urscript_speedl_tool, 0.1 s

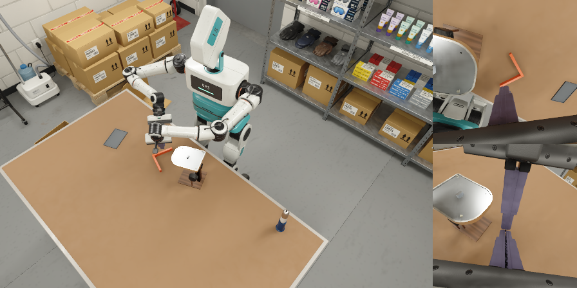R -302 1407 1092, 7 77 -64, -99 0 -10, 2. L -298 1390 1063, -4 94 34, -99 0 -10, 0. Base. Camera 1615, 0 79 61, 100 0 0

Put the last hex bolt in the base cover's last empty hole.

speedl(in_tool([0.000, 0.000, 0.000, 0.00, 0.00, 0.00]), a=5) # right
rq_move(255) # right
speedl(in_tool([0.000, 0.000, 0.000, 0.00, 0.00, 0.00]), a=5) # left
rq_move(233) # left
set_base([0.000, 0.000, 0.00])
